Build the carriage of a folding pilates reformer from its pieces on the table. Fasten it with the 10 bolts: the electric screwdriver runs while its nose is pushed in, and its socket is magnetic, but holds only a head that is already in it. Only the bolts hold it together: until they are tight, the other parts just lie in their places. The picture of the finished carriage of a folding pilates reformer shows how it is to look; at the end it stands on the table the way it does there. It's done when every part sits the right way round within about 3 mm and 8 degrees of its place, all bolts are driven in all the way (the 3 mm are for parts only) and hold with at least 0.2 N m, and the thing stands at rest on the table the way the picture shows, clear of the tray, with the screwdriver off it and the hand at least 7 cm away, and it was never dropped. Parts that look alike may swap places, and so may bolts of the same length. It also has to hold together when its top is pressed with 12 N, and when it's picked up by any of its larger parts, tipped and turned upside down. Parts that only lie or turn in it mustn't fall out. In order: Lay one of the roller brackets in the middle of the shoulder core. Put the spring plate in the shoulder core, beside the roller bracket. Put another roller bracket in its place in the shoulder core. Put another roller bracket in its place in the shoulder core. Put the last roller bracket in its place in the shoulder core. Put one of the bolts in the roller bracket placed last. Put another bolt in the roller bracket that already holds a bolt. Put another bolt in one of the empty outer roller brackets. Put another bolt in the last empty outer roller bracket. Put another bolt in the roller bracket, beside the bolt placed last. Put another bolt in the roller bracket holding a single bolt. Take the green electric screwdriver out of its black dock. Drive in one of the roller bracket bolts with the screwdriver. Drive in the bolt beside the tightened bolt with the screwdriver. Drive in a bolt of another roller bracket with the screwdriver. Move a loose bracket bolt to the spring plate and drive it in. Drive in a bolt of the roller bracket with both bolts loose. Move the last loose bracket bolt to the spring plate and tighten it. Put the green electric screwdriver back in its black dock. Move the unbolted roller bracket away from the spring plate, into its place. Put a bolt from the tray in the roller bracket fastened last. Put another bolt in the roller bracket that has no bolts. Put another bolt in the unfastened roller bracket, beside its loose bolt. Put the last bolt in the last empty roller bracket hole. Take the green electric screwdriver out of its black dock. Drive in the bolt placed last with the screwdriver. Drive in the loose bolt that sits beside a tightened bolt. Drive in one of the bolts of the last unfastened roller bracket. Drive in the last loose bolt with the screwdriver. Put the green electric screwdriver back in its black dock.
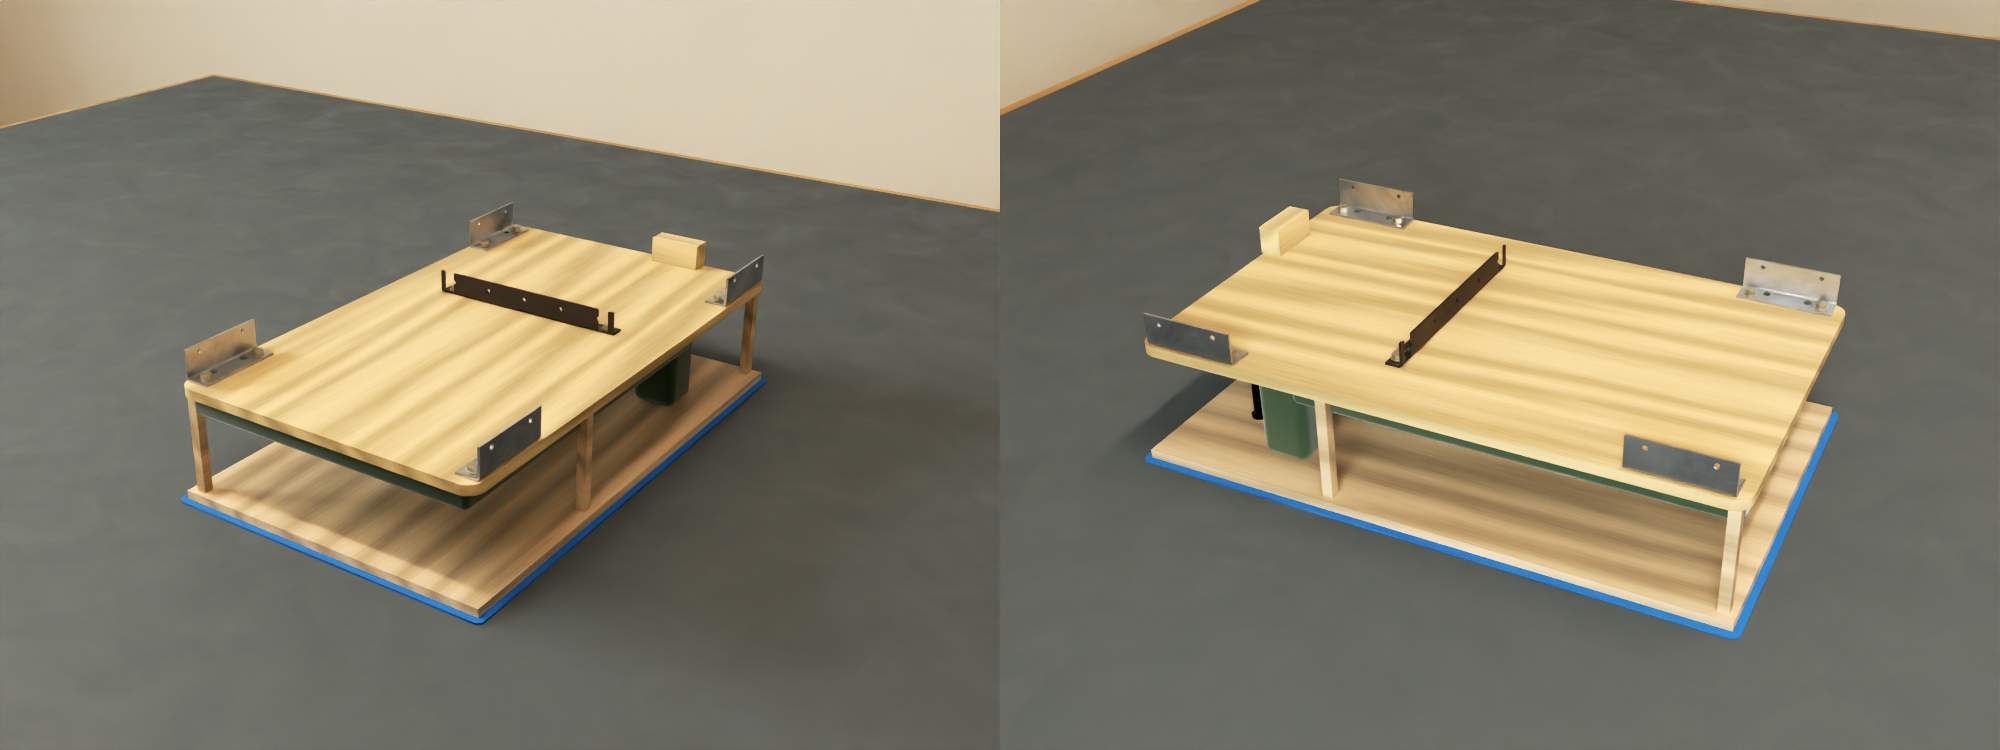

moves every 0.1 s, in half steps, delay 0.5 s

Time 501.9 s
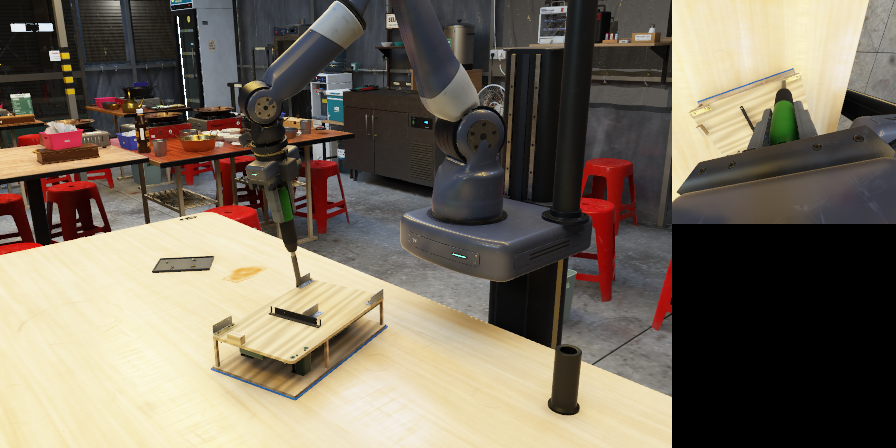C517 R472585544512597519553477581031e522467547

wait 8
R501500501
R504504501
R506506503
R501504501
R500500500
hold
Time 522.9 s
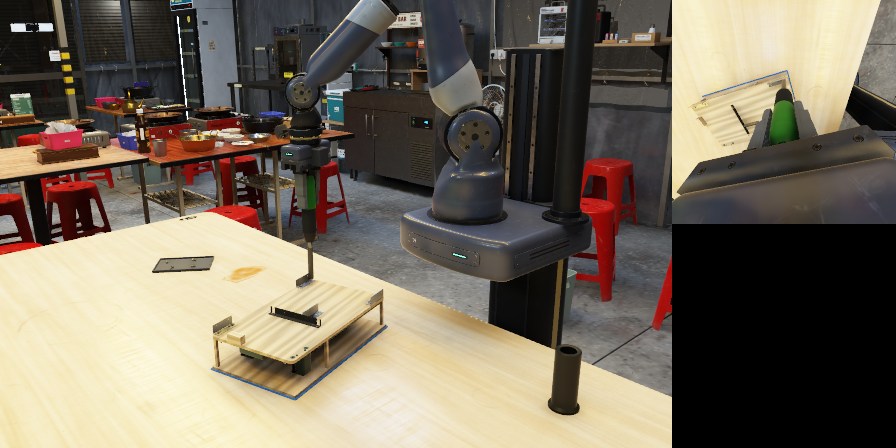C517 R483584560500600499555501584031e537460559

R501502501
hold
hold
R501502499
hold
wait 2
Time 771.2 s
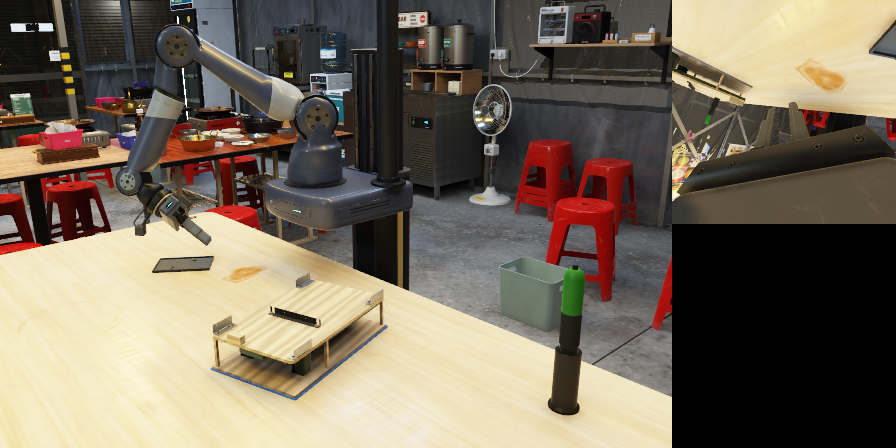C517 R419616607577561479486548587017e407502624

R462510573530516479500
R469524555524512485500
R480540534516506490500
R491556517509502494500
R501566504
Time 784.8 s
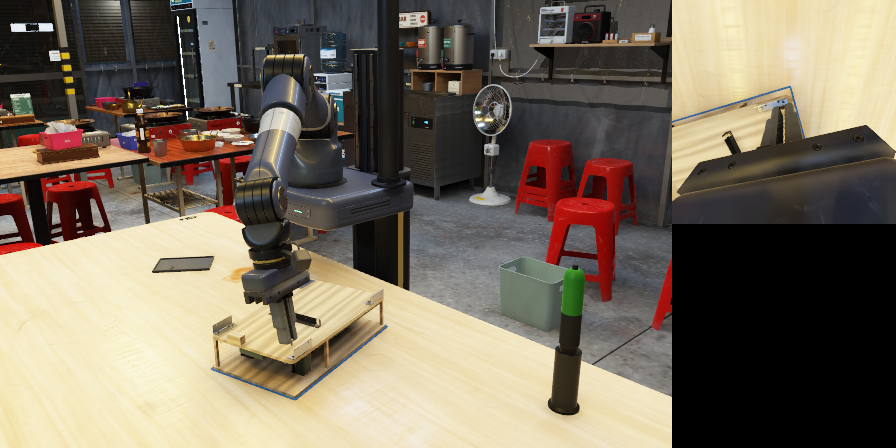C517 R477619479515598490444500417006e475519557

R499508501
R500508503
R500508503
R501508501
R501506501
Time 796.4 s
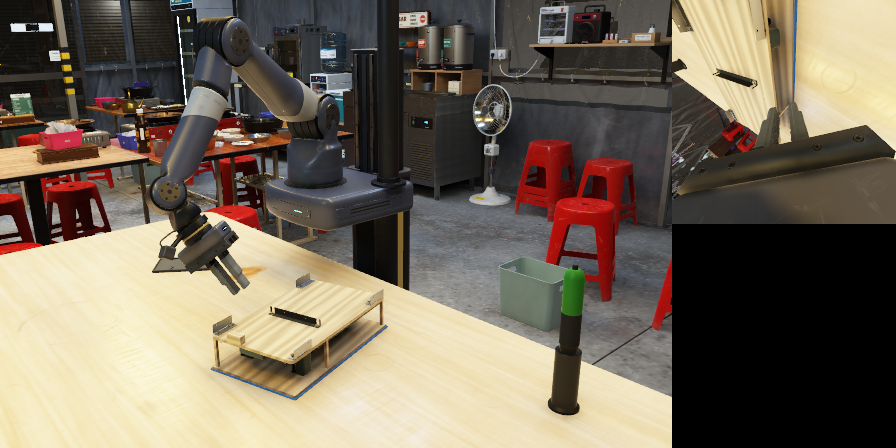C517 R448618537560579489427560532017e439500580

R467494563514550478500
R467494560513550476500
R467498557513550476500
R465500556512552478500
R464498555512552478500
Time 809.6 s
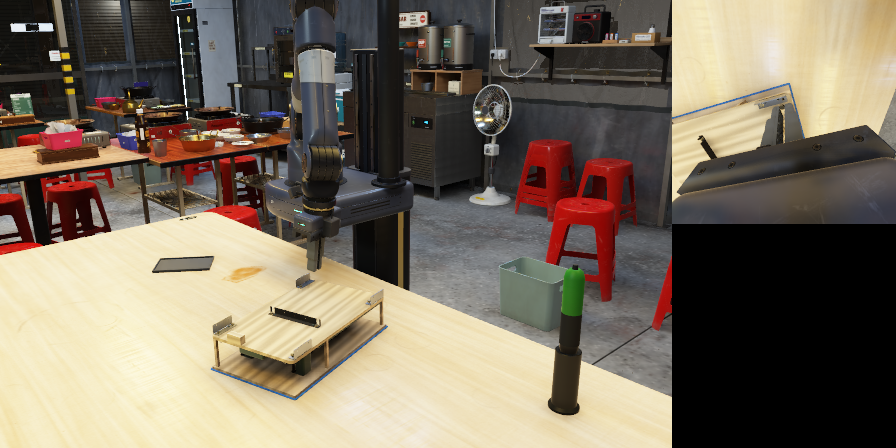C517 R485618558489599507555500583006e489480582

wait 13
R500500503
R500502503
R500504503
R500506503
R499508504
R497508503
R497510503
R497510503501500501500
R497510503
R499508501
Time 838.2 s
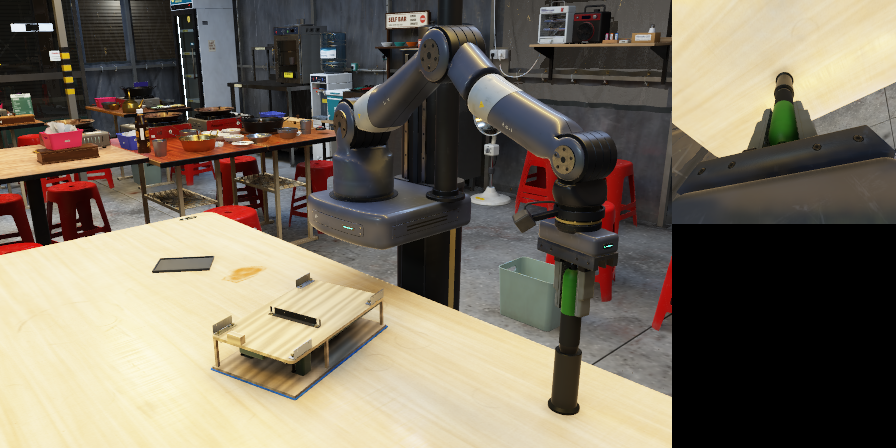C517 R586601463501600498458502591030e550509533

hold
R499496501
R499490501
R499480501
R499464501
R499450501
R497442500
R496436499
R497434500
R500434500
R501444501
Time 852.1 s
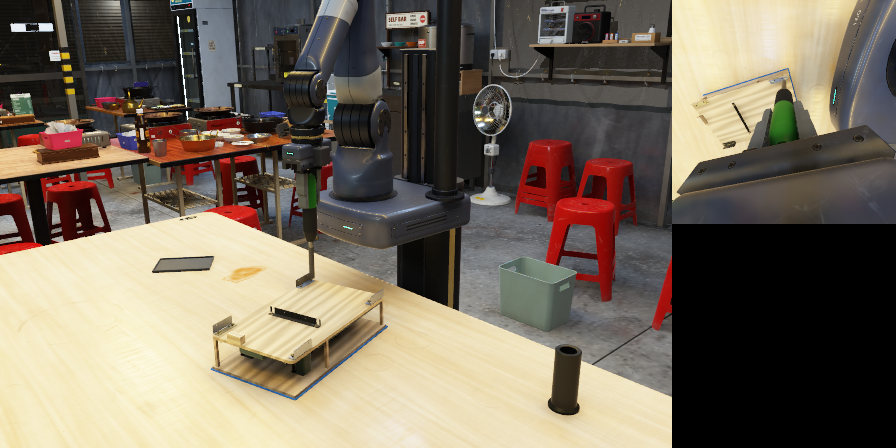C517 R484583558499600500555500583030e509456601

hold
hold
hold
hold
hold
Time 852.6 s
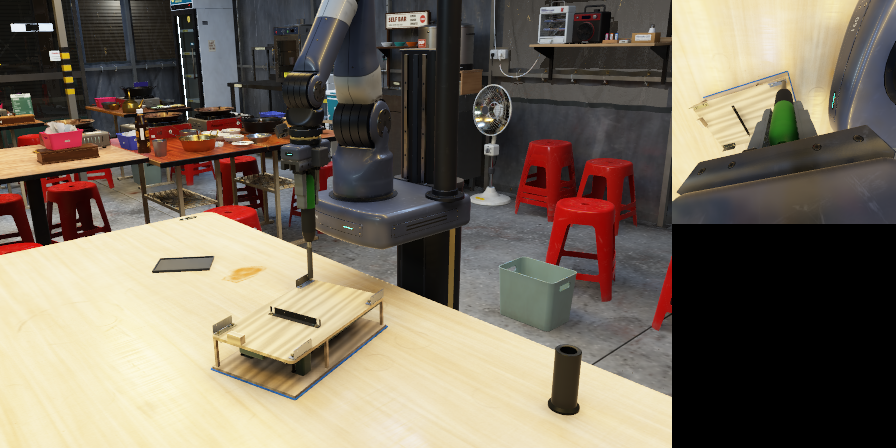C517 R483584559499600500555500583030e509456601

hold
hold
hold
hold
hold
hold
hold
hold
hold
hold
R501500501
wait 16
R500496503
hold
hold
hold
hold
hold
hold
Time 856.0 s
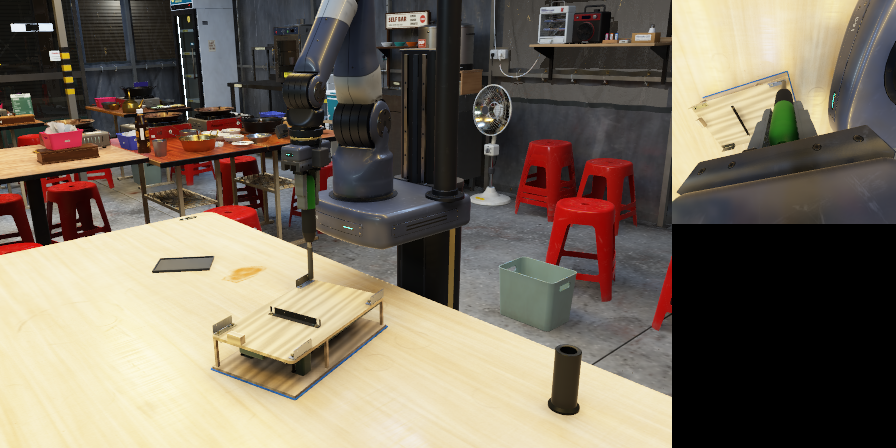C517 R483584559499600500555500583030e509456601

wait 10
R499504501
R497508500
R500502500
R503496503
hold
hold
hold
hold
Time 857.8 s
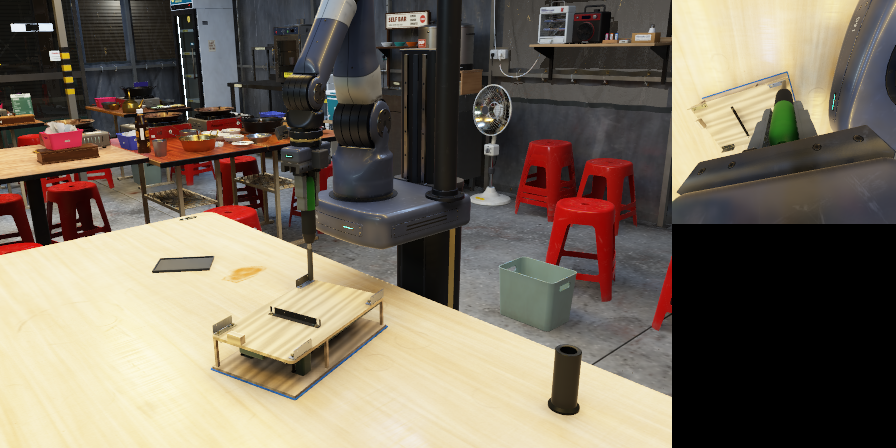C517 R483585559499600501555500583030e509456600

hold
hold
hold
hold
R500500500
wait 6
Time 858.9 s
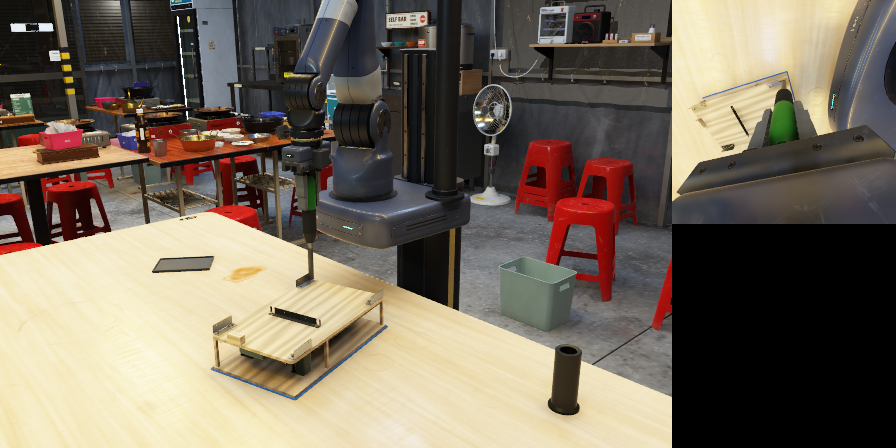C517 R483584560499600501555500583030e509456600

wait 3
R499500501499482499500
R499500501499458499500
R500500500500446500500
R499500499500446500500
R499500499500488500500
R499500501500544500500
R499500501500570500500
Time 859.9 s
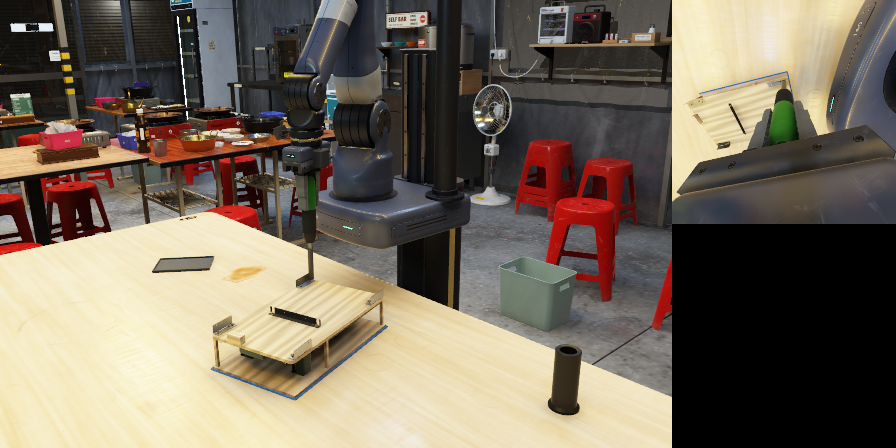C517 R483584560499600500542500591030e509456600

R499500501499578501500
R500500503499578501500
R500500500499572501500
R500500500500530500500
R499500501500476500500
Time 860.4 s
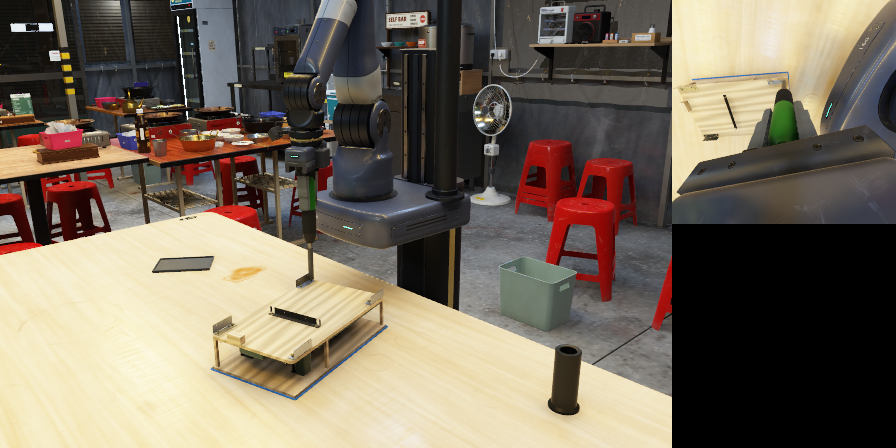C517 R483584559499600501549500587030e509456600

R500500503500448500500
R499500501500442500500
R499500501500460500500
hold
R499500501500498500500
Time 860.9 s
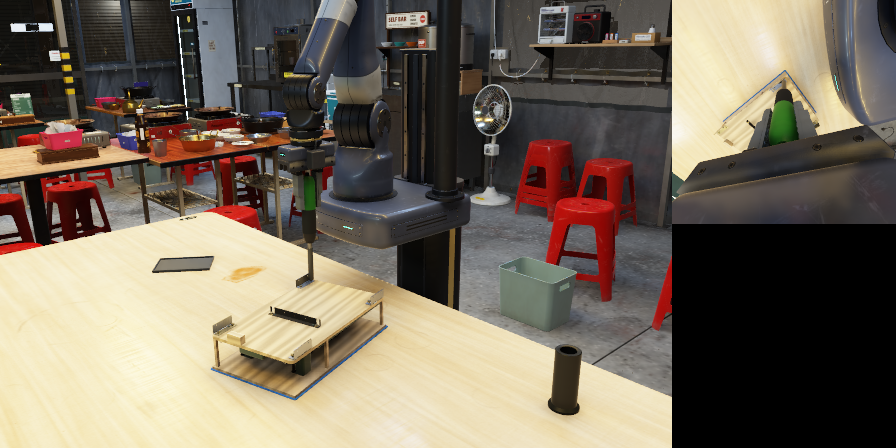C517 R483584560499600500577501564030e509456600

hold
hold
hold
hold
hold
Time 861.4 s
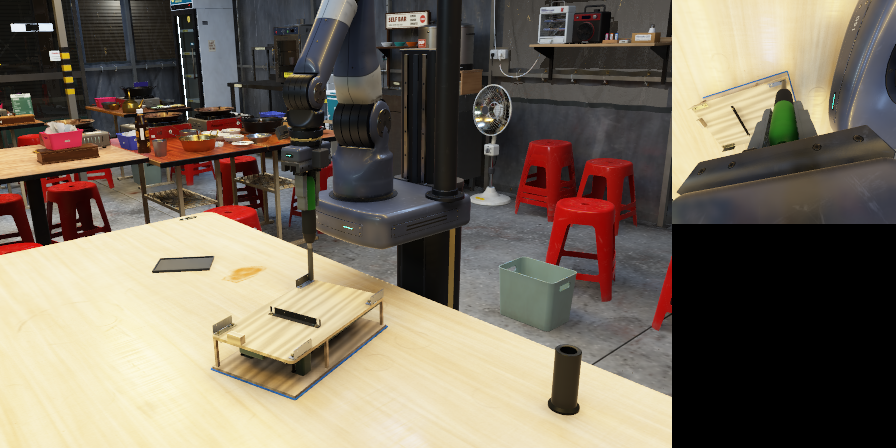C517 R483584560499600500555501583030e509456600

hold
R500502503
R500504503
R500506503
hold
R500504503
R500506503
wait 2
R499504501
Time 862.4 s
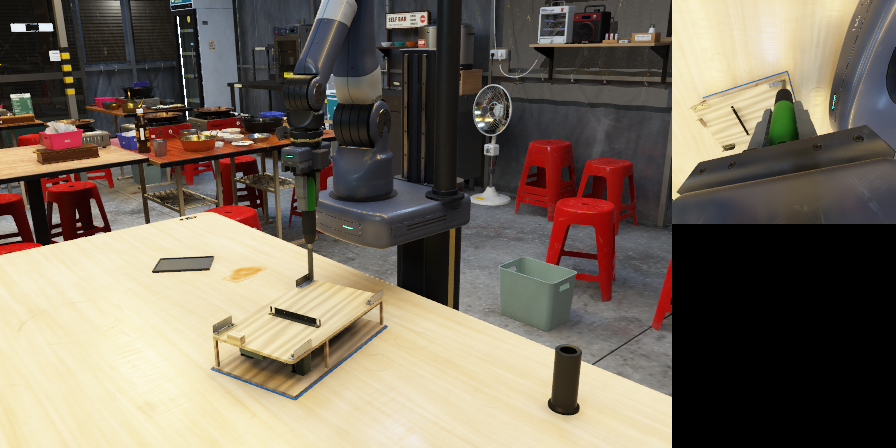C517 R483585560499600500555501583030e509456600

R499506501
hold
R500504500
R500504500
R501506501
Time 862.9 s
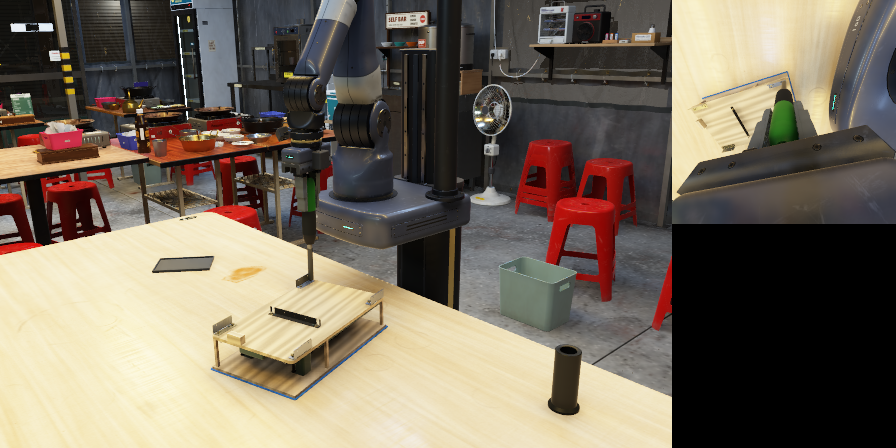C517 R483585560499600500556501583030e508456600

hold
R500506503
hold
R497504503
hold
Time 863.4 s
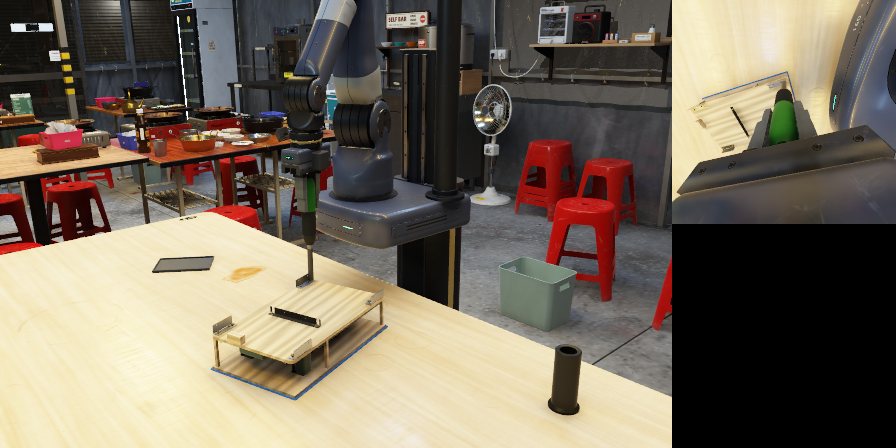C517 R483586560499600500556501583030e508456599

R497506500
R499506499
R501506499
hold
R500506503
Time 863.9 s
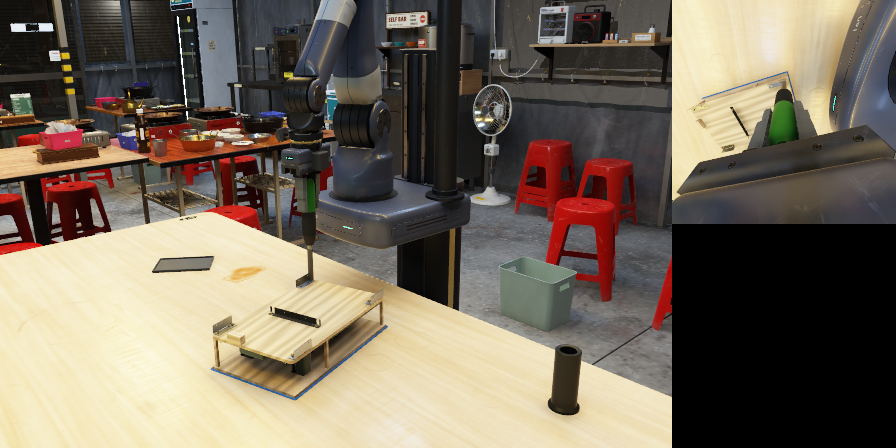C517 R483586560499600499555501583030e508456599

hold
hold
hold
hold
hold
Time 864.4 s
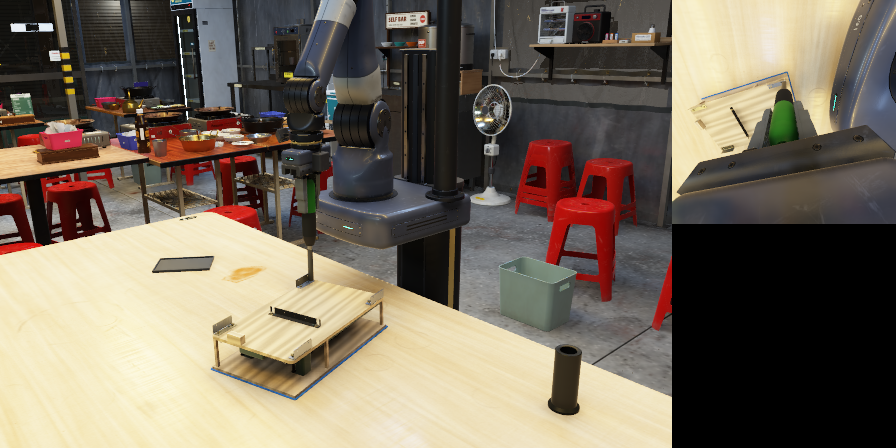C517 R483586560499600500555500583030e508456598

hold
R499506501
hold
hold
R501506501
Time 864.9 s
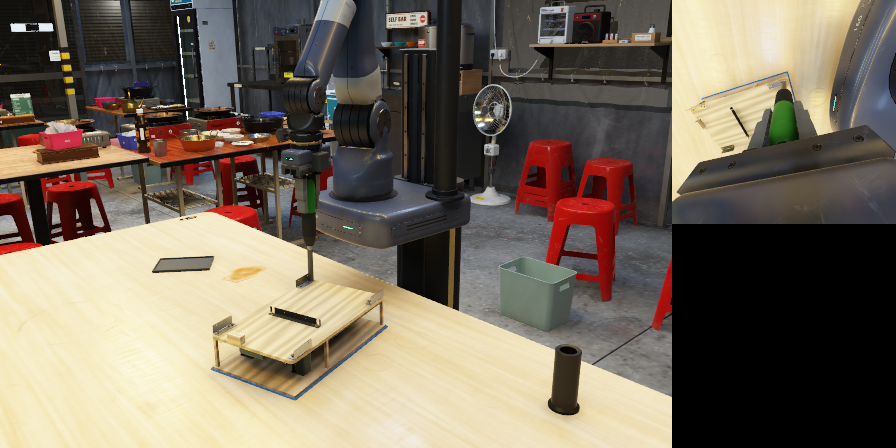C517 R483586560499600500555501583030e508456599

hold
hold
R499506501
hold
hold
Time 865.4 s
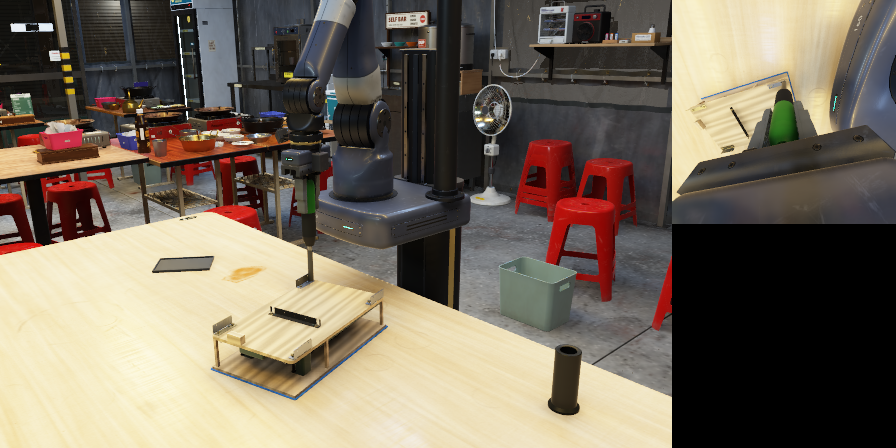C517 R483586560499600500556501583030e508456598

hold
hold
hold
hold
hold
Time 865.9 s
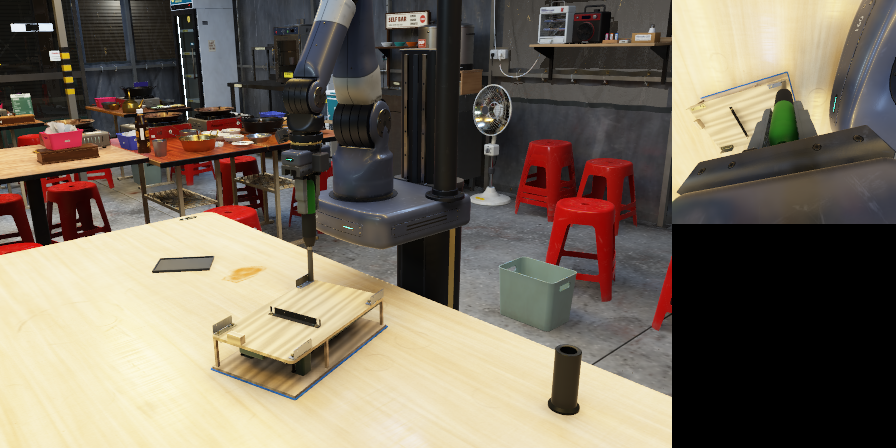C517 R483586560499600500555501584030e508457598

R500508503
hold
hold
hold
hold
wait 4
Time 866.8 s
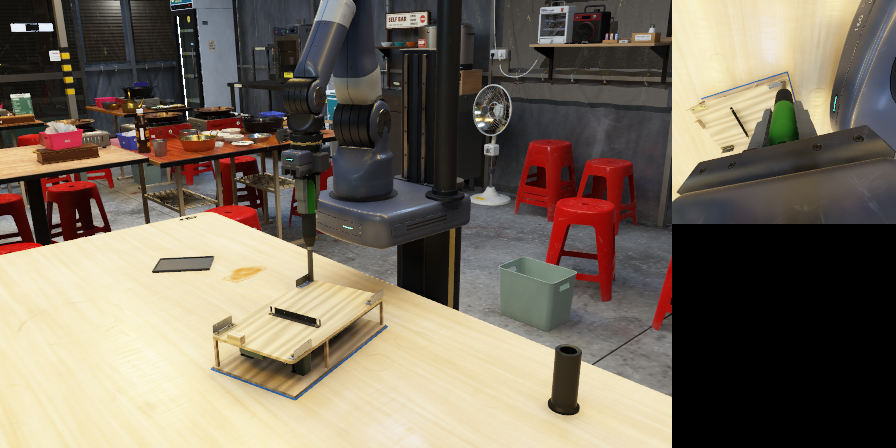C517 R483586560499600500555501583030e508456598

hold
hold
hold
hold
hold
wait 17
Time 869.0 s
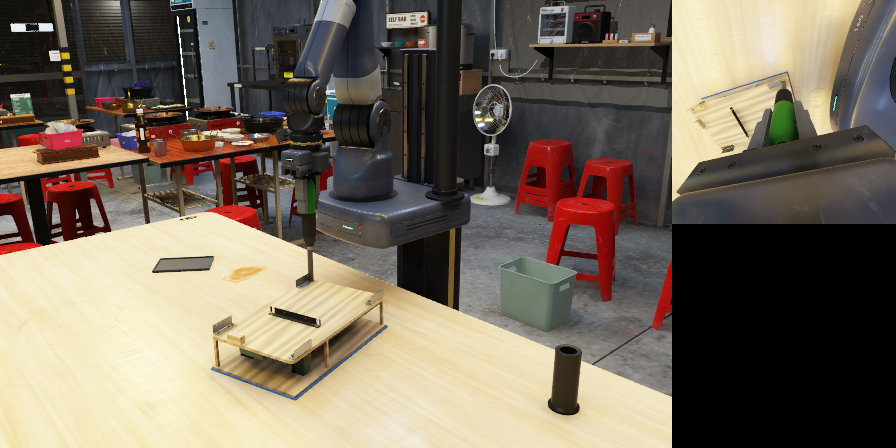C517 R483586560499600500555501583030e508457598

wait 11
R500506500
R500504500
R500498500
R499492501
R500484500500496500500
R503476497500488500500
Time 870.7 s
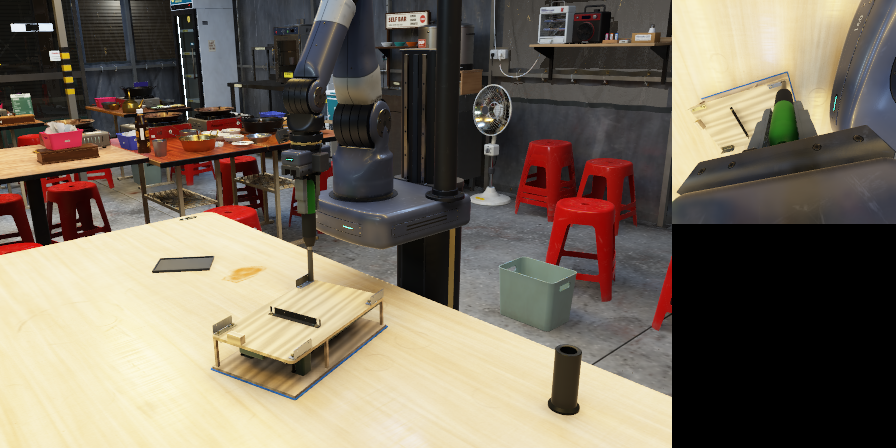C517 R483586560499600500555501583030e508457598

R507474493500478500500
R511480489500466500500
R514486486500454500500
R514492486499448499500
R517496486500444497500
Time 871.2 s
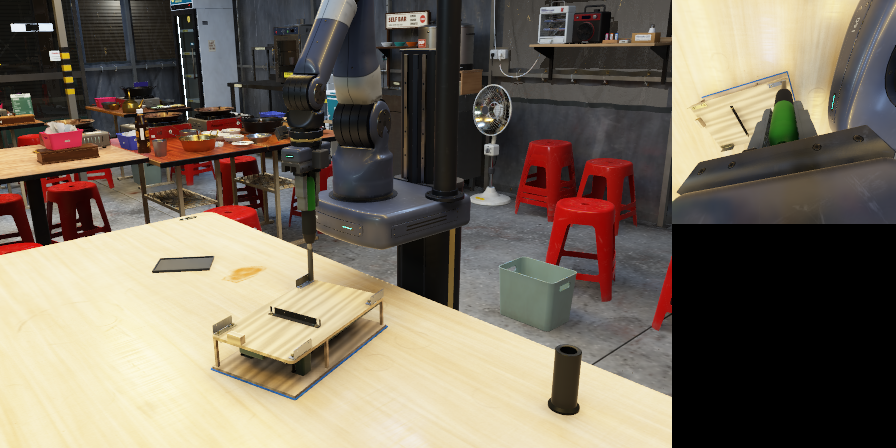C517 R483584559499600500553500585030e509456600

R520498486501442499500
R520498483500442500500
R520498483499442499500
R520498481499442499500
R519498482500444500500
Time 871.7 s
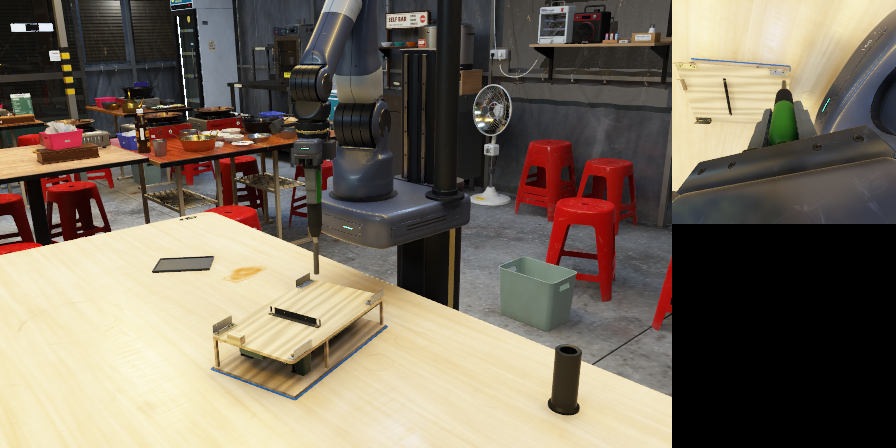C517 R487580556499600500517500599030e511456604

R517496480500444500500
R519494482499442499500
R519494482499442499500
R519496482499442499500
R519496482500444500500
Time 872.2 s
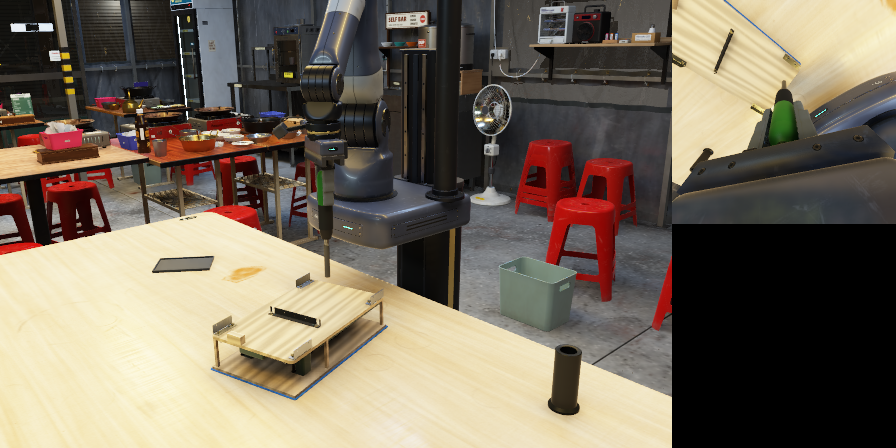C517 R494580550499600500457500590030e511456601

R519498485500444500500
R519498485499442499500
R519498485499442499500
R519496485500442500500
R519498485500442500500
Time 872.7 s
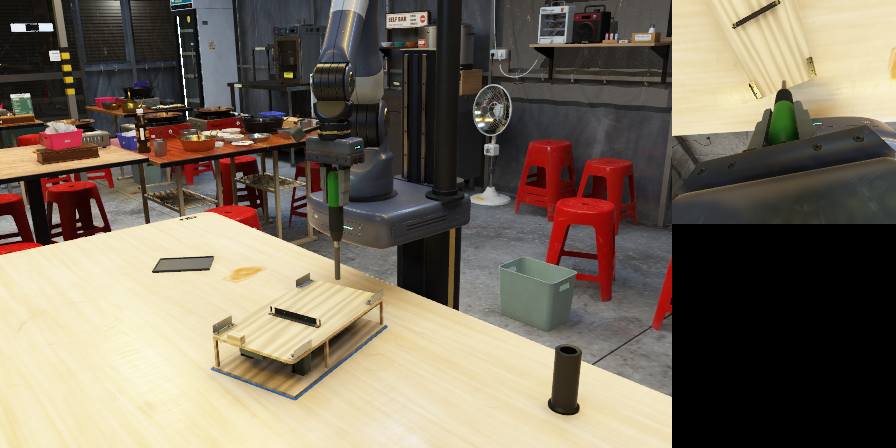C517 R498579546499600499419500558030e511456599

R519498485500444497500
R519496485500444497500
R519494485499442499500
R519496485499442501500
R519498485500444500500
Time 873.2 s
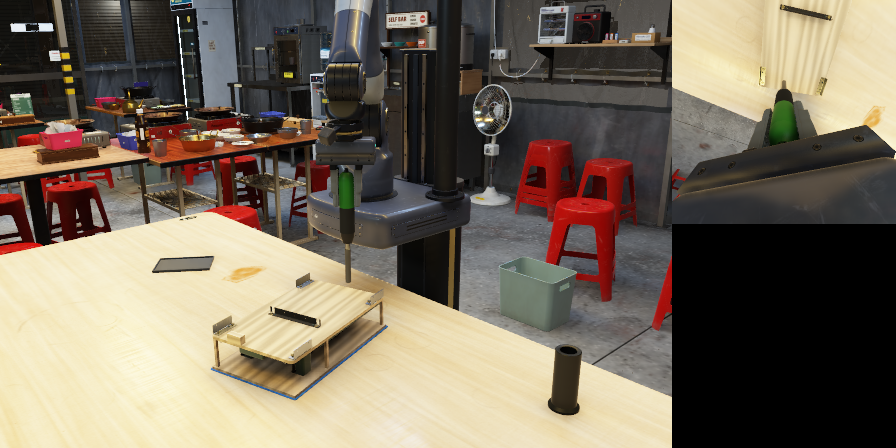C517 R504579541499600499400500507030e512457597

R519498485499444499500
R519500485499446499500
R516502488499450499500
R511506489499460499500
R507508493500472500500
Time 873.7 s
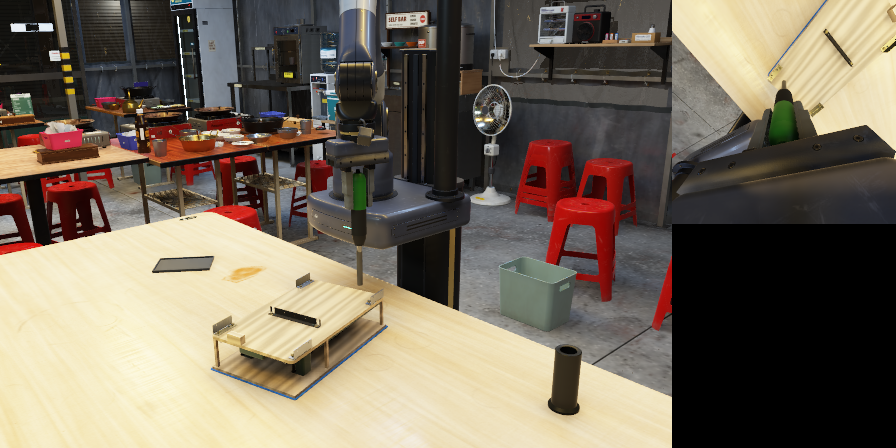C517 R509579536500600499411500454030e512457593

R506508497500484500500
R503508500
R499506501500498500500
hold
R499498501
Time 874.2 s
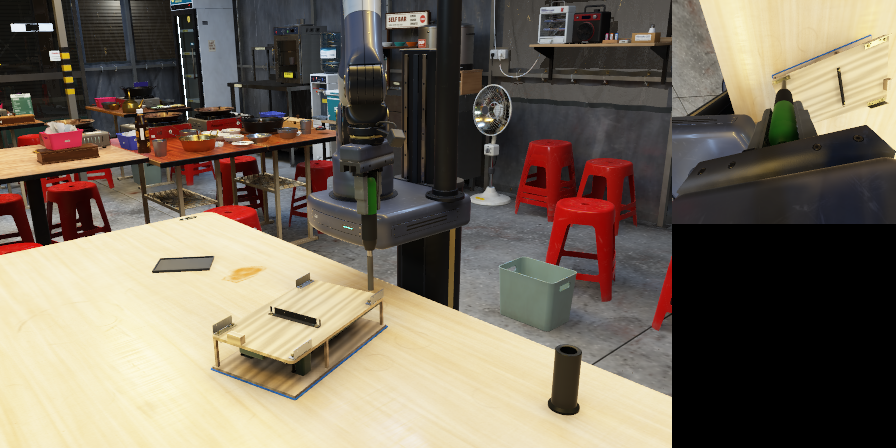C517 R514580532502600499440500420030e513458589

hold
hold
hold
R499498501
hold
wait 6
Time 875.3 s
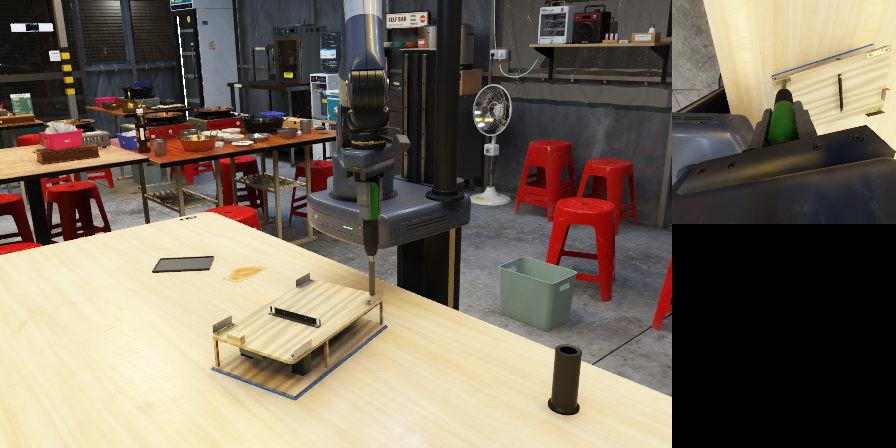C517 R514582532501600499445500417030e513458586

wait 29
R497500503
R491502506
R486506508
R483508508
R486510508
R493510504
R496508501
R499504501
R499502501
hold
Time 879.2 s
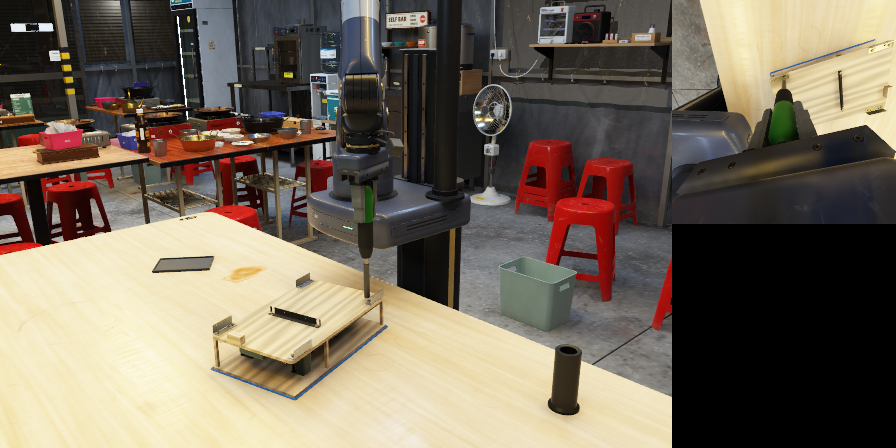C517 R511584533501600499445500417030e512459585

hold
hold
hold
hold
hold
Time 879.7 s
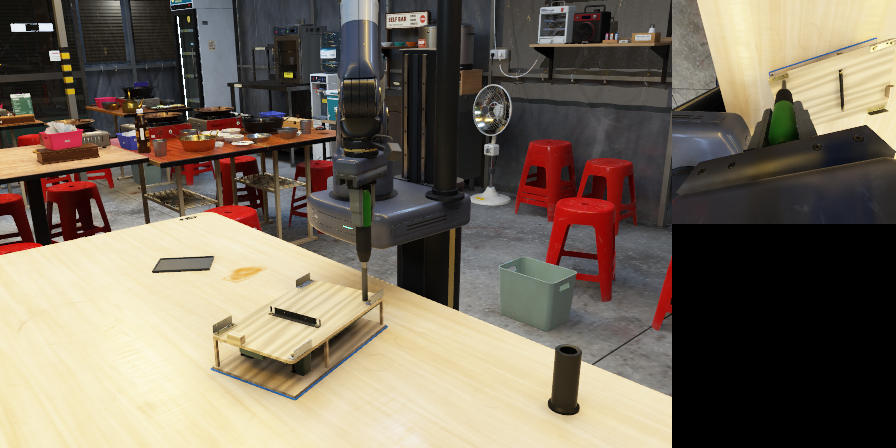C517 R511586533501600499445500417030e512459583

hold
R500498503
R499492501
R499488499
R499482496
R500484492
R503492486
R504498485
R504500490
R503498497
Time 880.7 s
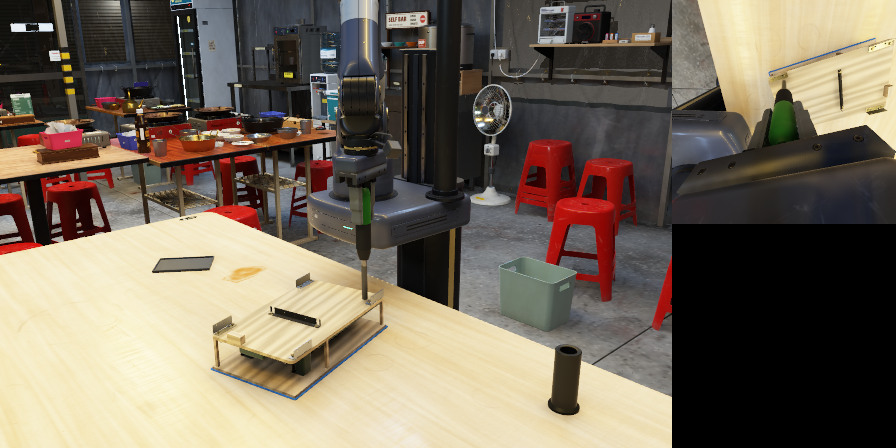C517 R511585533501600499445500417030e512459584

R503500503
R503500503
hold
hold
hold
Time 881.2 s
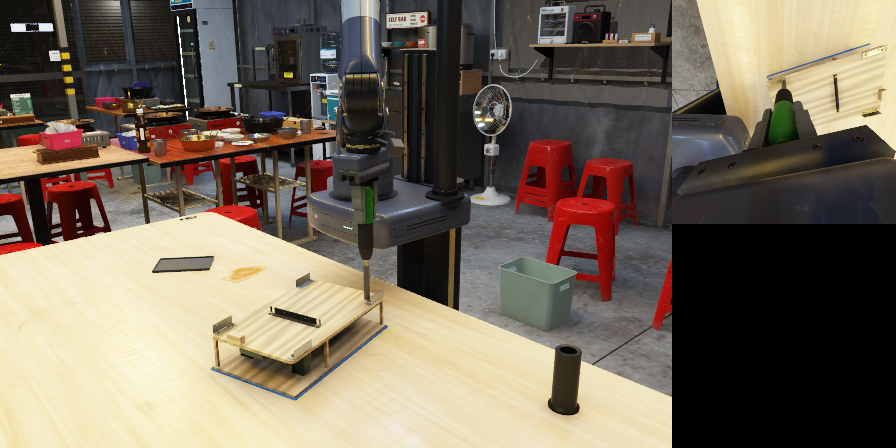C517 R512584529501600499445500417030e512459583

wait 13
R500498500
hold
hold
hold
hold
hold
hold
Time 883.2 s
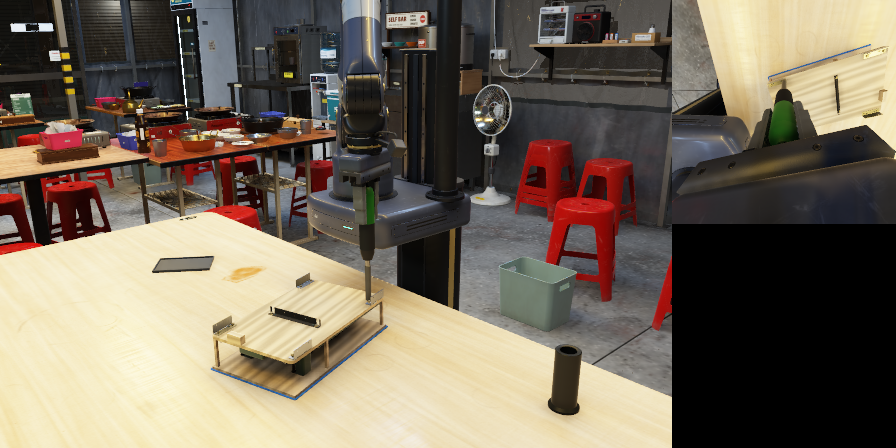C517 R512584529501600499445500417030e513459583

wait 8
R499500501
R499504501
R499504501
hold
R497500503
hold
hold
hold
hold
hold
